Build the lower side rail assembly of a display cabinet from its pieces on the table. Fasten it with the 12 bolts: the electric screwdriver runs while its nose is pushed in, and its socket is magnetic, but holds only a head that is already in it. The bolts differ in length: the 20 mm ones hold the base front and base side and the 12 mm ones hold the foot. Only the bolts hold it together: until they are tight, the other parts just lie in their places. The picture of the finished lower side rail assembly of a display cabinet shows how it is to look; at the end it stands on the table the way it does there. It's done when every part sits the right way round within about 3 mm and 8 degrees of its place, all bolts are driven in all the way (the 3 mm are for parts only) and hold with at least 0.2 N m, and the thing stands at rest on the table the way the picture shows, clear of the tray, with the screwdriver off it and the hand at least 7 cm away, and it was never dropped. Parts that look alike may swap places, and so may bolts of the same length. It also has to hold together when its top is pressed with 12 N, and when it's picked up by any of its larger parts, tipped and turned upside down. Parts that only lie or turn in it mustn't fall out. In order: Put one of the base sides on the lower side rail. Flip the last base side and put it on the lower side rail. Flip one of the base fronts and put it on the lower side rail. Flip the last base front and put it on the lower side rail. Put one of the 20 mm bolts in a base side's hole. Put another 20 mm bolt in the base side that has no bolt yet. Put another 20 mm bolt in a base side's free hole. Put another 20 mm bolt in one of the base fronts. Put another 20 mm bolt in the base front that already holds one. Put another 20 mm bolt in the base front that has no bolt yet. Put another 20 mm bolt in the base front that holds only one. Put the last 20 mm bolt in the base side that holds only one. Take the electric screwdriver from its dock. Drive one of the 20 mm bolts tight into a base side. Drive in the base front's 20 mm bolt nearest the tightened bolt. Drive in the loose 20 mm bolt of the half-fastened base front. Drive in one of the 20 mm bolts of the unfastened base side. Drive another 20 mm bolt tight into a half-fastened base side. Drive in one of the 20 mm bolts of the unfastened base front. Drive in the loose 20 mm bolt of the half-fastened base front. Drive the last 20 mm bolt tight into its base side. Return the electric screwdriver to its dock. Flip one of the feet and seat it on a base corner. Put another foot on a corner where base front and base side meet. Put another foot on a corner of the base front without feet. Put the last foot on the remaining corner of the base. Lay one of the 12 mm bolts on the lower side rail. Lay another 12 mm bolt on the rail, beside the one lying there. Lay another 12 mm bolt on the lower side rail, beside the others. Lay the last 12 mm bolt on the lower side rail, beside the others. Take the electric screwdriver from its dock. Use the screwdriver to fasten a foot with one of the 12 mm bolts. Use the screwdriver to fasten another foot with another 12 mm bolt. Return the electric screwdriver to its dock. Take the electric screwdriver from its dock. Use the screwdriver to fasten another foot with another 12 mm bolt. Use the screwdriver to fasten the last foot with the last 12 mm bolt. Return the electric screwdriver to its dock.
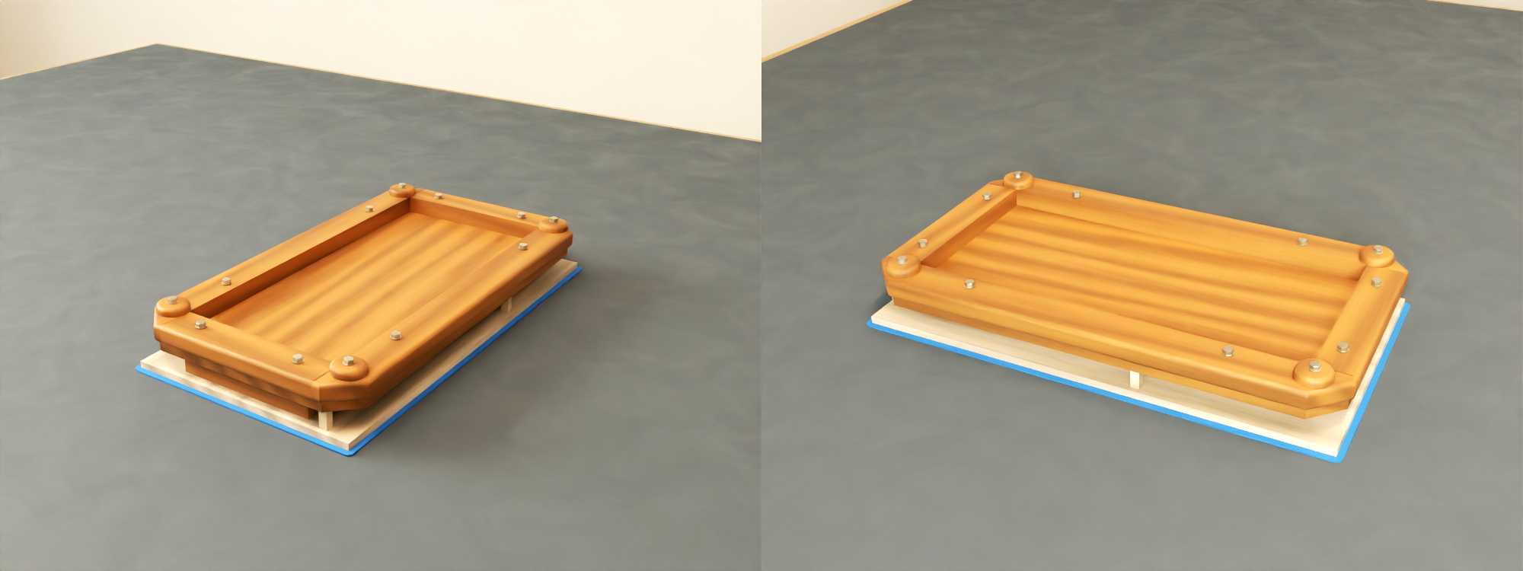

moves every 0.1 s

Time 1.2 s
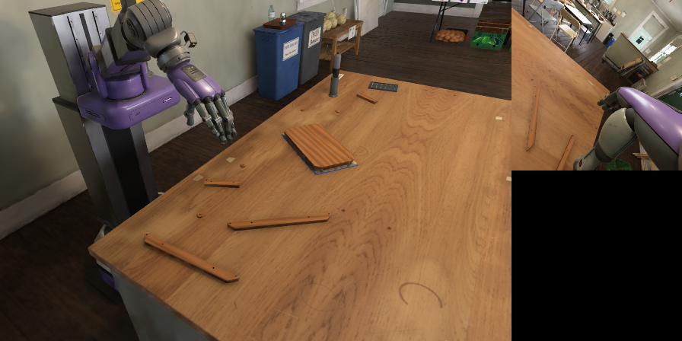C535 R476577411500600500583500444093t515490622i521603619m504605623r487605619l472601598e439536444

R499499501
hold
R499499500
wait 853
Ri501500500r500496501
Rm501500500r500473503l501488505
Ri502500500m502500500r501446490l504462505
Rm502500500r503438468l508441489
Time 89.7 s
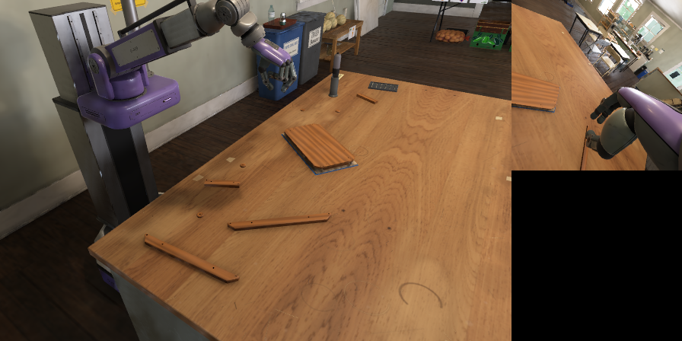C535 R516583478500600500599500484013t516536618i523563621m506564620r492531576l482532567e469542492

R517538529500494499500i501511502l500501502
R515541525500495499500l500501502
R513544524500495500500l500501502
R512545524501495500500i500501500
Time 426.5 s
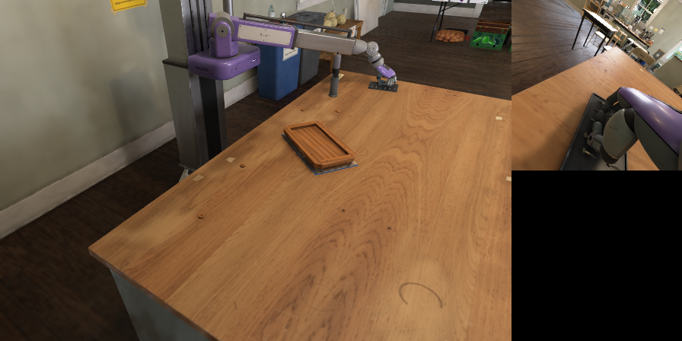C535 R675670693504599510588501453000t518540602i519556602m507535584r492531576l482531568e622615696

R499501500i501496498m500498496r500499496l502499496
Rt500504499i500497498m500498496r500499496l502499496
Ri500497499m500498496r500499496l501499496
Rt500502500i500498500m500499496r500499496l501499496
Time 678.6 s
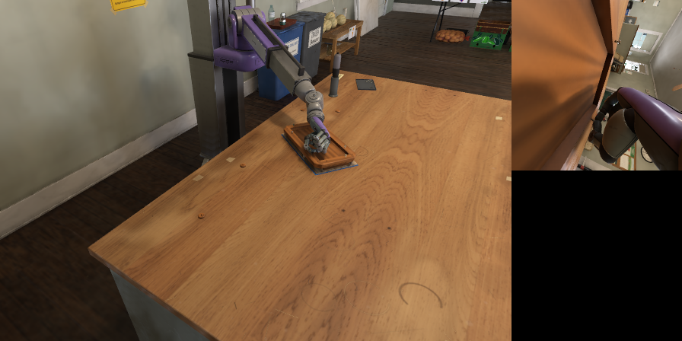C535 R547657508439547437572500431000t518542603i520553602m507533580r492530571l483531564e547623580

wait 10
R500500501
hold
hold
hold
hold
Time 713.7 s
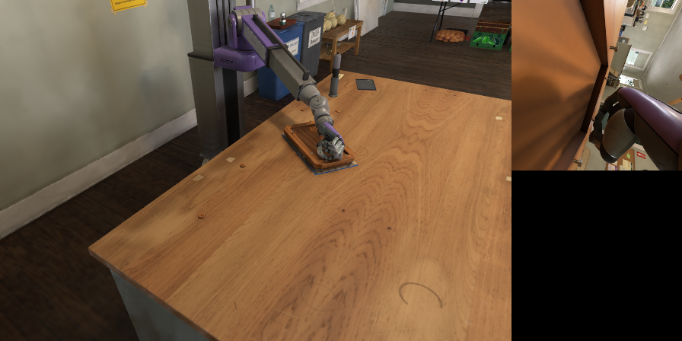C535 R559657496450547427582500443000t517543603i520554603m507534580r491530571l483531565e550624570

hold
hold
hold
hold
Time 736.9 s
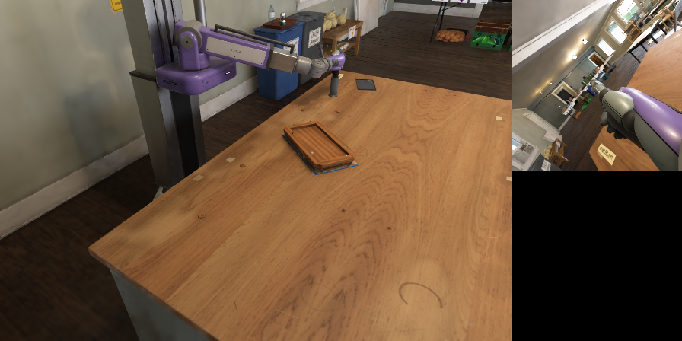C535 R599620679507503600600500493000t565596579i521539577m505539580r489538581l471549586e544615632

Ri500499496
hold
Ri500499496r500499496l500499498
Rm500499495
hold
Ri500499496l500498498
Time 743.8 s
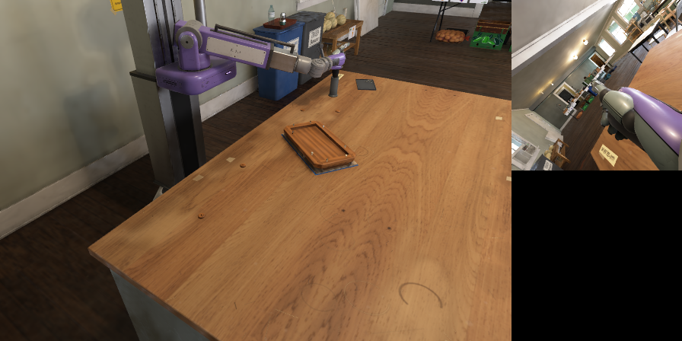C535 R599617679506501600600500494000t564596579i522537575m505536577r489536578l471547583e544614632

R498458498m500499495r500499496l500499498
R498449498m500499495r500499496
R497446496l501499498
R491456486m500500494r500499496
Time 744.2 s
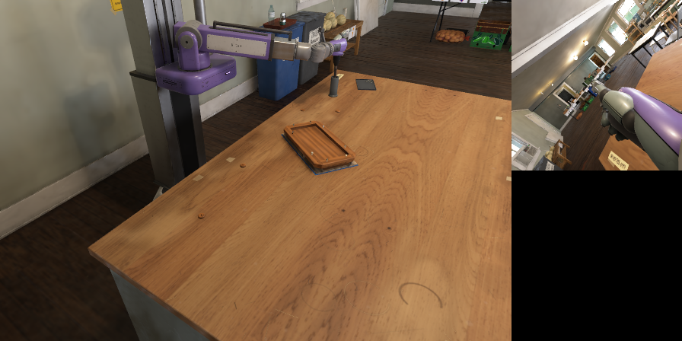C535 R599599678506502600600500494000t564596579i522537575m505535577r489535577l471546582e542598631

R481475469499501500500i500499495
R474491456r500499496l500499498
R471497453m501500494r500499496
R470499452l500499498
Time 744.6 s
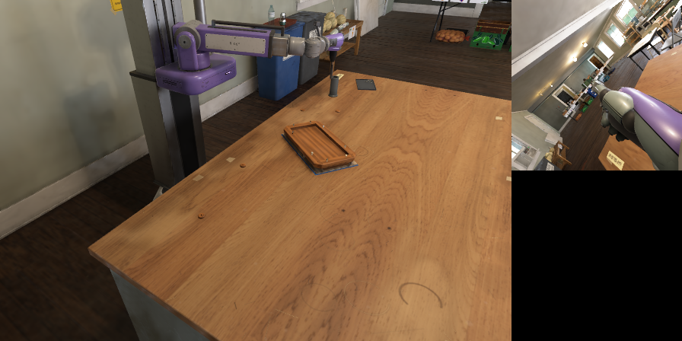C535 R590593663508502600600500492000t564596579i521536574m505535576r489534576l472545580e533593619

R470500452499499501500r500499496l500499498
R470499452
R471499452m500500495r500499496l500499498
R471499452
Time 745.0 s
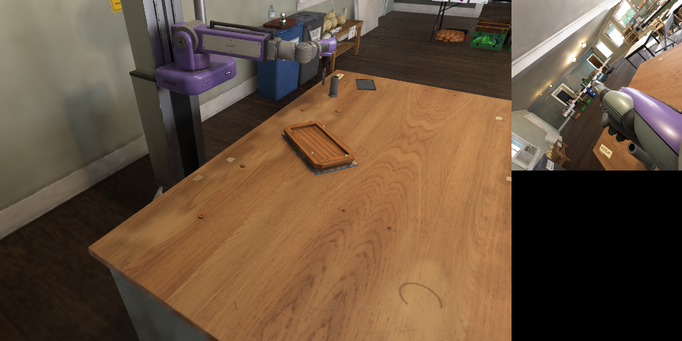C535 R578593643508503600600501492000t564596579i521536574m505535576r489534576l472545579e523593604

R471499451
R471499450m500500494r500499496
R471499451l500499498
R471499451r500499495
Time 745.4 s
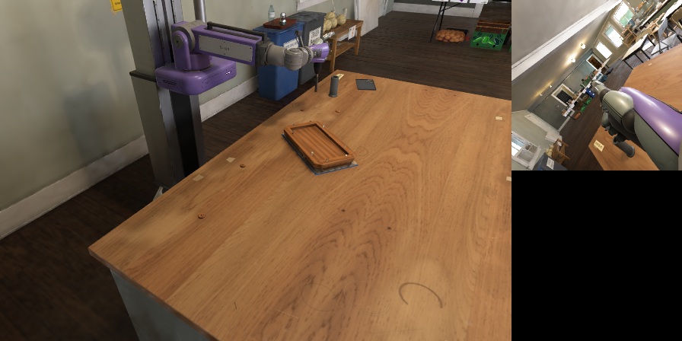C535 R566593623508503600600501492000t564596579i521536574m505535575r489533576l472544578e513593588

R471499452500499501500i500500495
R471499451
R471499451
R471499452499499500500
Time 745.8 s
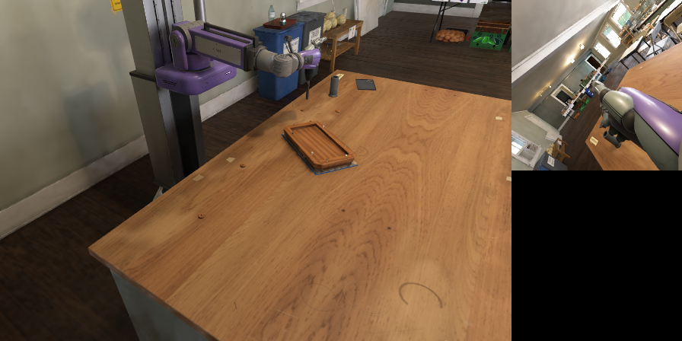C535 R555593603508503600600503492000t564597579i521536573m505534575r489533575l472544578e504592572

R471499452
R471501453i500500495
R472504454
R478513464
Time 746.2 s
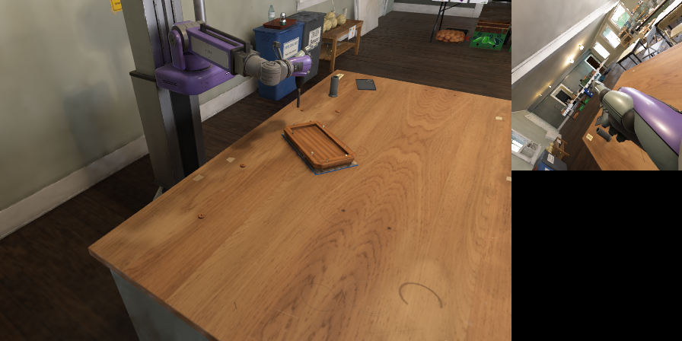C535 R543594584508503600600503492000t564597579i521536573m505534575r489533575l472544578e496593556

R488525481
R496529495m500500494
R499525501
R499515501
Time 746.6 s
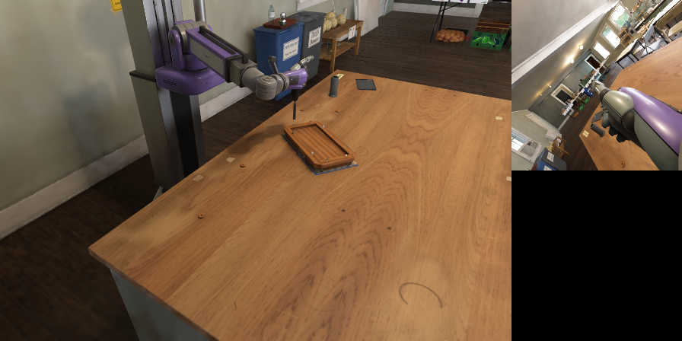C535 R540604580507502600600503493000t564597579i521536573m505534575r489533575l472544578e494602552

hold
hold
hold
hold
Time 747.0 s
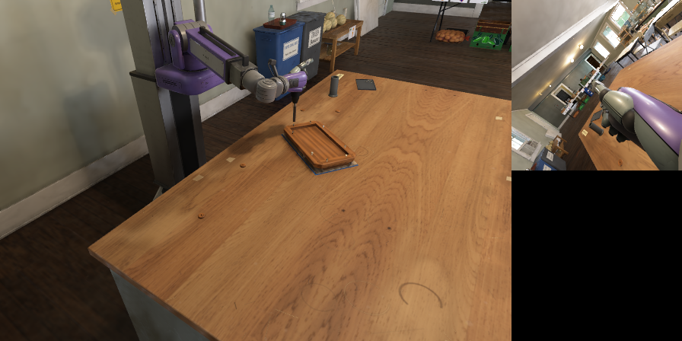C535 R540606580507503600600502493000t564597579i521536573m505534575r489533575l472544578e494603552

hold
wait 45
R499501500
R499506501
R498510501
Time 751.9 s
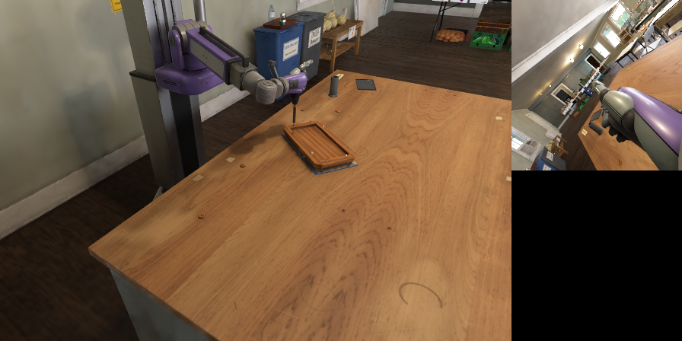C535 R540608580507503600600503493000t564597579i521536573m505534575r489533575l472544578e494604552

R498508501
R499506500
R500505500
R499505500l500499498
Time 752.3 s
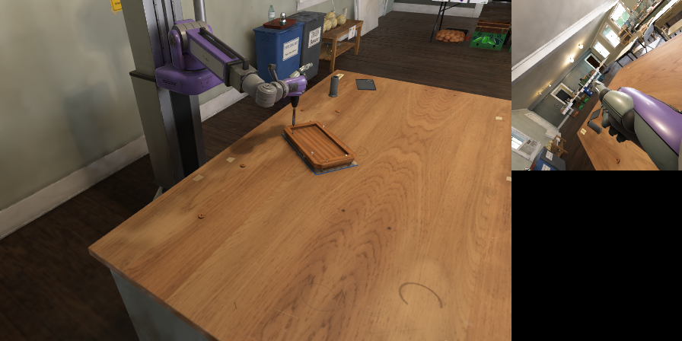C535 R540610580507503600600502493000t564597579i521536573m505534575r489533575l472544578e494607552

hold
hold
Ri500500495
hold
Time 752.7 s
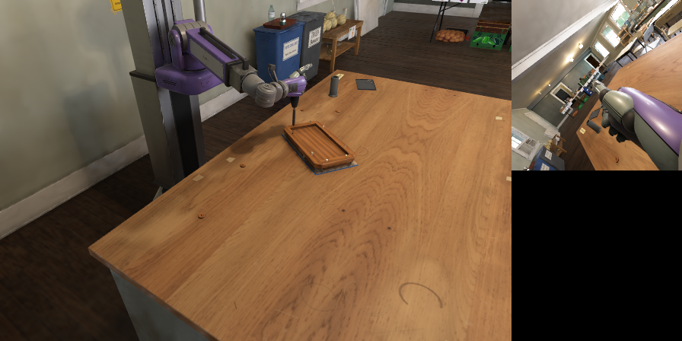C535 R540611580507504600600503493000t564597579i521535573m505534575r489533575l472544578e494607552

R500501499500500500500
hold
hold
hold
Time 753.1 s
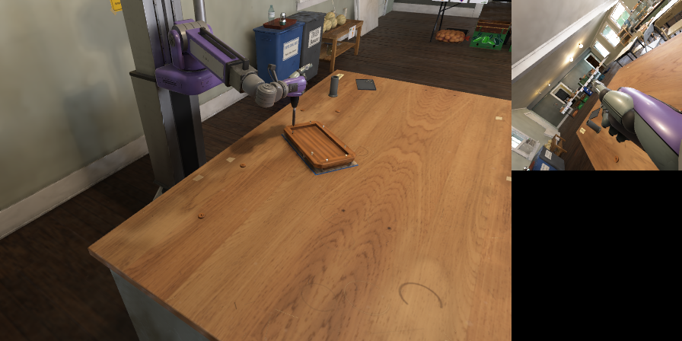C535 R540611580507504600600503493000t564597579i521535573m505534575r489533575l472544578e494607552

R500501500
hold
R500501500
hold
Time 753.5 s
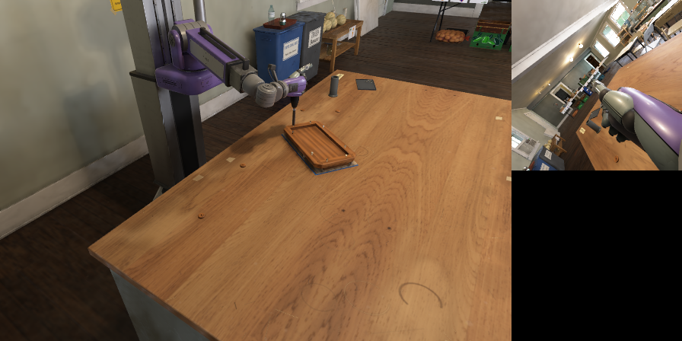C535 R540611581507504600600503493000t564597579i521535573m505534575r489533575l472544578e494607552

R499501500
hold
R500501500
R500501500
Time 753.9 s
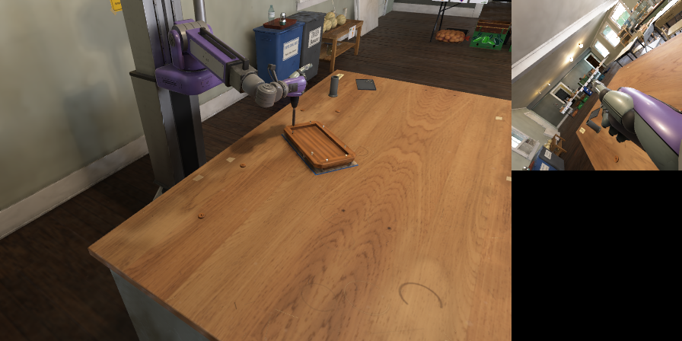C535 R540611581507504600600503493000t564597579i521535573m505534575r489533575l472544578e494607552

R500501501
R499501501
hold
R499501500
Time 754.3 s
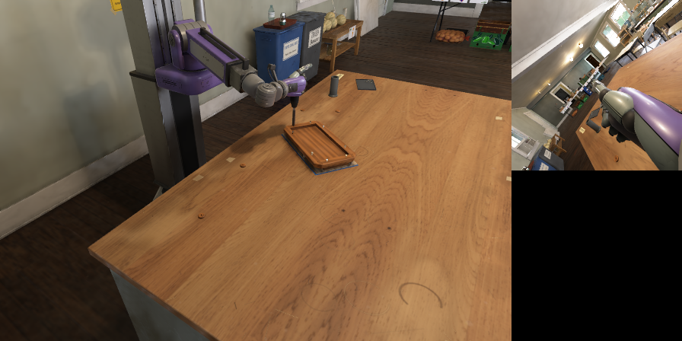C535 R540611581507505600600502493000t564597579i521535573m505534575r489533575l472544578e494607553

hold
R500501500
R500501500
hold
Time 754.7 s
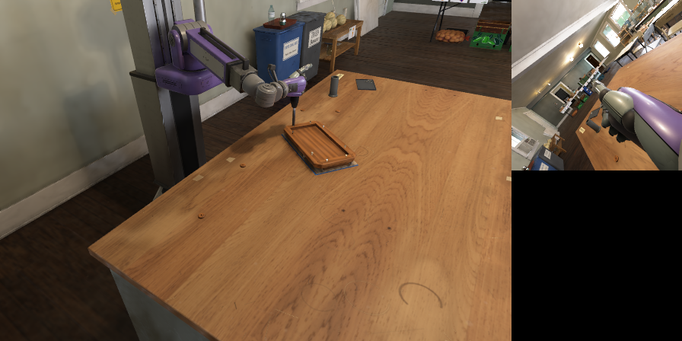C535 R540611581507505600600502493000t564597579i521535573m505534575r489533575l472544578e494607553

hold
hold
R499501500
hold
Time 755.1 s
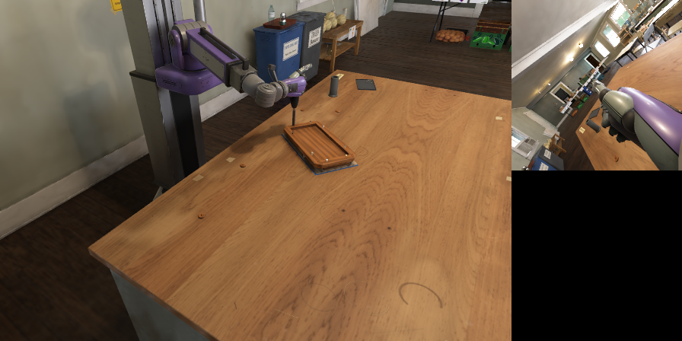C535 R540611581507505600600502493000t564597579i521535573m505534575r489533575l472544578e494607553

R500501500
hold
hold
R499501500
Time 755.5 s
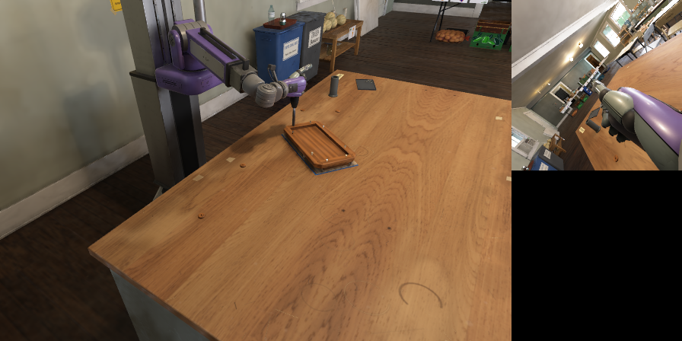C535 R540612581507505600600502493000t564597579i521535573m505534575r489533575l472544578e494607553

hold
hold
R500501499
hold
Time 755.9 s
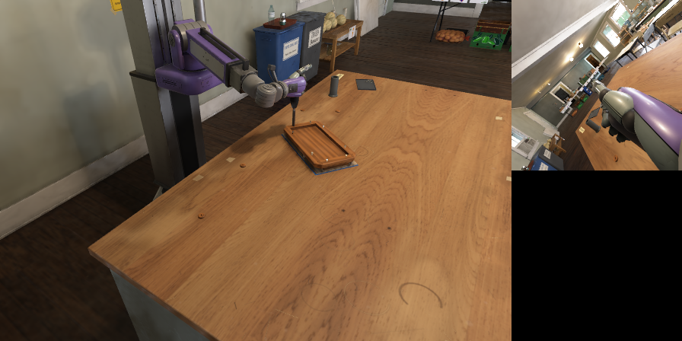C535 R540612581507505600600502493000t564597579i521535573m505534575r489533575l472544578e494607553

hold
R499501500
hold
R500501500
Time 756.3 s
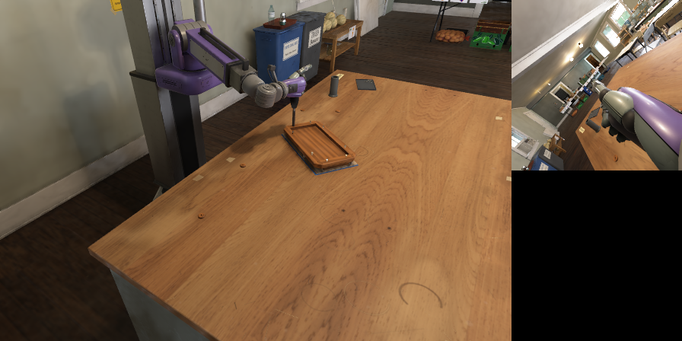C535 R540612581507505600600502493000t564597579i521535573m505534575r489533575l472544578e494607553

R500501500
hold
hold
hold
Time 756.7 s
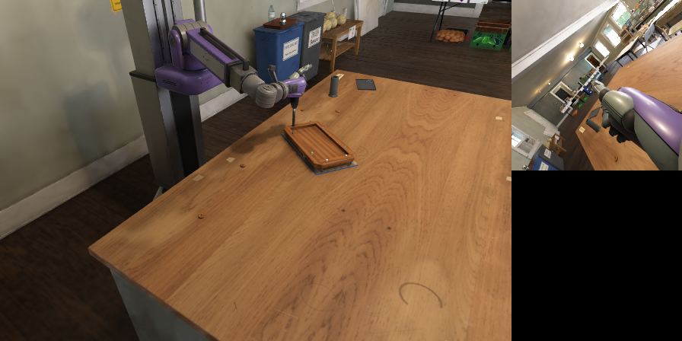C535 R540612581506505600600502494000t565596579i521535572m505534574r489532574l472544577e494607553

R500501500i500500495m500500494r500500495l500499498
hold
hold
R499501500
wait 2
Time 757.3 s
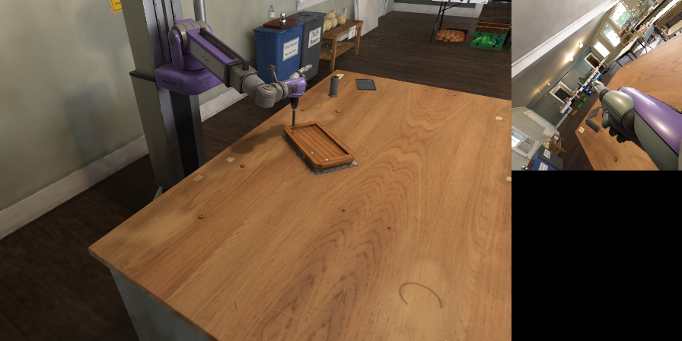C535 R540612581507505600600502493000t564596579i521535572m505533574r489532574l472543577e494607553

R500501500
hold
hold
R499502500
hold
R500501500
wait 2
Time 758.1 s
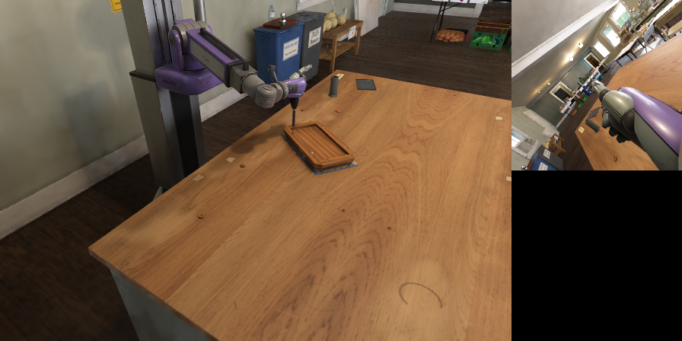C535 R540612581507505600600502493000t564596579i521535572m505533574r489532574l472543577e494608553

hold
hold
hold
R499502500
hold
R499501500
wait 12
R500495500
R500487499
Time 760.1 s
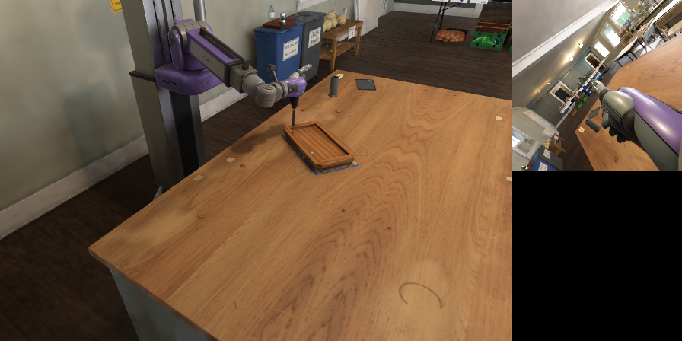C535 R540612581507505600600502493000t564596579i521535572m505533574r489532574l472543577e494607553

R500483489502503501500
R499481476502507500500
R499486465502511500500
R500492461502512500500
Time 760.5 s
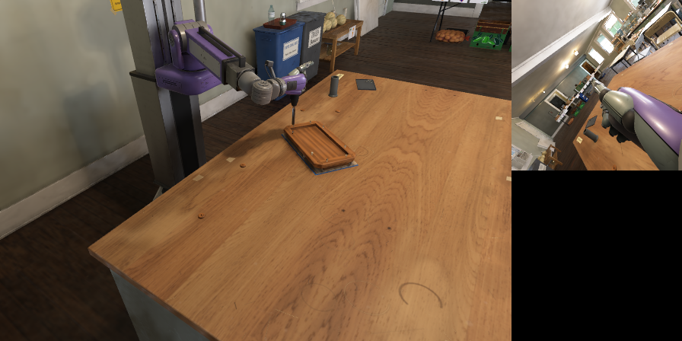C535 R540605571518502598598503482000t564597579i521535572m505533574r489532574l472543577e491603548

R500499470502509501500
R500504482501506500500
R500505493
hold
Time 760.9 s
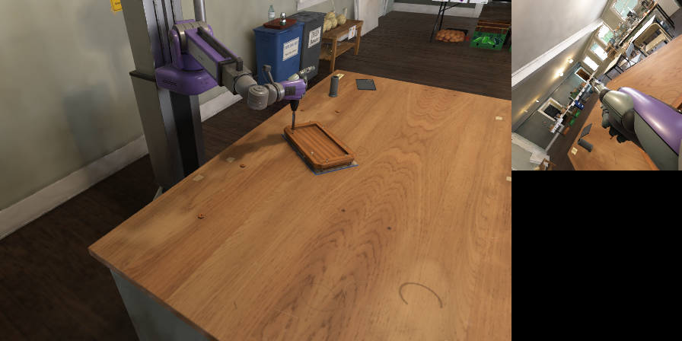C535 R541607563525500597597504475000t564597579i521535572m505533574r489532574l472543577e488605543

R499499500
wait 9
R499502498
R499505496
R499506497
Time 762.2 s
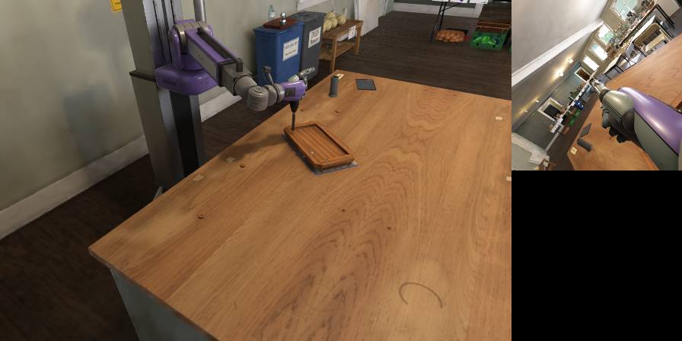C535 R541607563525500597597504475000t564597579i521535572m505533574r489532574l472543577e488606542

R499505499
R499505500
R499505500
hold
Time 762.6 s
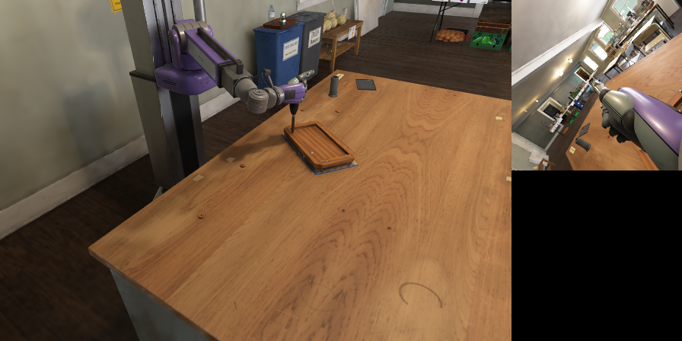C535 R541610562525501597597504475000t564597579i521535572m505533574r489532574l472543577e488607542

hold
R500502500500500500500
hold
R500501500
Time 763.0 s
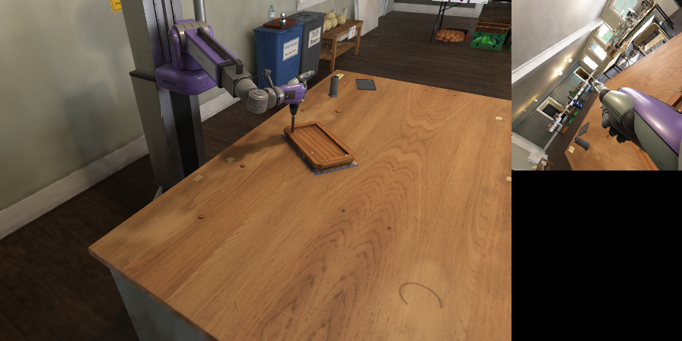C535 R541610562525502597597504475000t564597579i521535572m505533574r489532574l472543577e488607542

hold
hold
hold
R499502500
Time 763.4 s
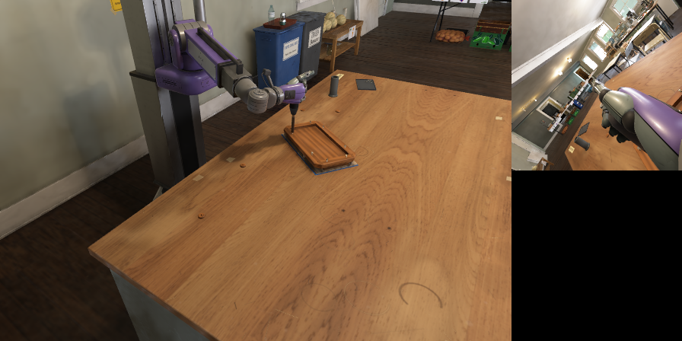C535 R541610563525502597597504475000t564597579i521535572m505533574r489532574l472543577e488607542

hold
hold
R500501500
hold
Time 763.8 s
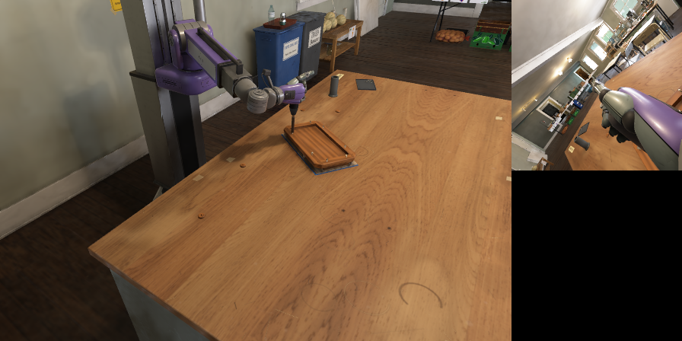C535 R541610563525502597597504475000t564597579i521535572m505533574r489532574l472543577e488607542

R500501501
hold
hold
R499502500
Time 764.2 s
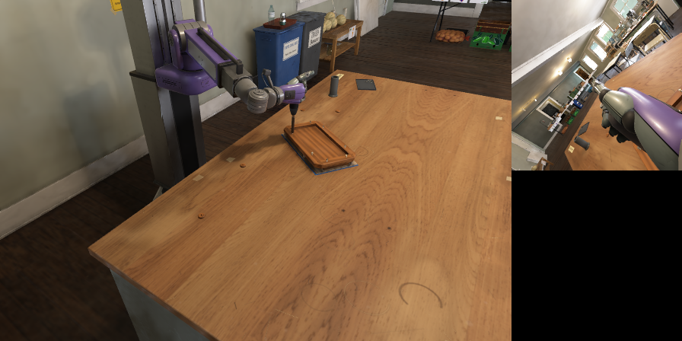C535 R541610563525502597597504475000t564597579i521535572m505533574r489532574l472543577e488607542

R499502501
hold
hold
hold
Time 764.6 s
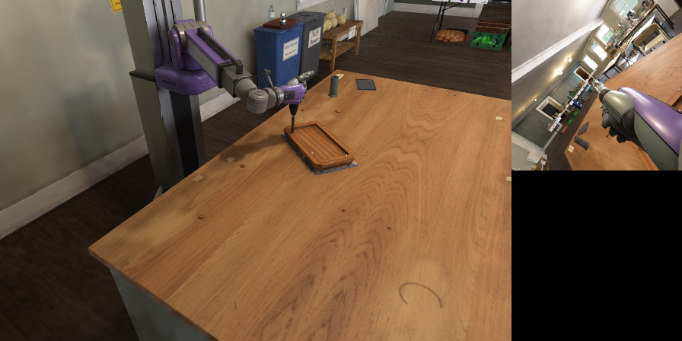C535 R541611563525502597597504475000t564597579i521535572m505533574r489532574l472543577e488607542

hold
hold
hold
hold
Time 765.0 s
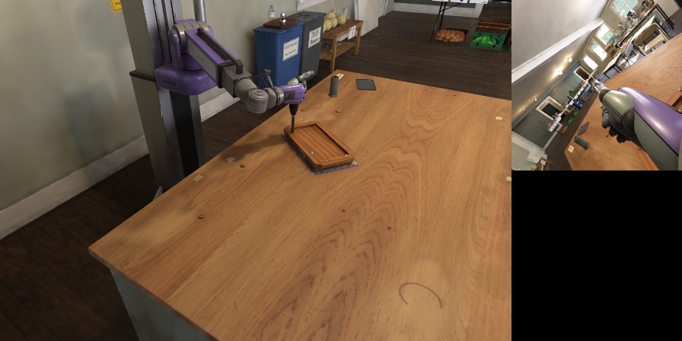C535 R541611563525502597597504475000t564597579i521535572m505533574r489532574l472543577e488607542

R500502500
hold
hold
hold
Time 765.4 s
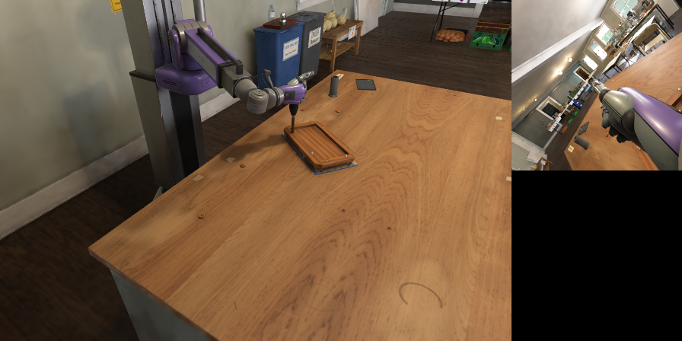C535 R541611563525502597597504475000t564597579i521535572m505533574r489532574l472543577e488608542

hold
hold
hold
hold
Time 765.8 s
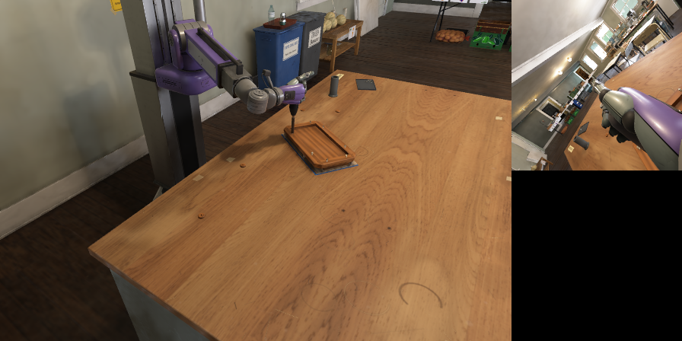C535 R541611563525502597597504475000t564597579i521535572m505533574r489532574l472543577e488608542

hold
R499502501
hold
R500501500
